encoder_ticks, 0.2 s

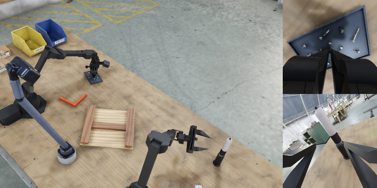R joints 13 18 115 -100 67 -16, 535 -552 158, 58 -80 -15, -75 -44 -49, 60. L joints 6 37 75 0 68 -39, 563 413 15, 0 0 -100, 71 70 0, 2. Camera -453 -778 1339, 59 43 -69, 66 -74 10
2194,2253,3362,914,2816,1861,60,2121,2469,2904,2048,2819,1604,2

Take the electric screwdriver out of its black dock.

2121,2233,3444,718,2793,1821,60,2121,2469,2904,2048,2819,1604,0
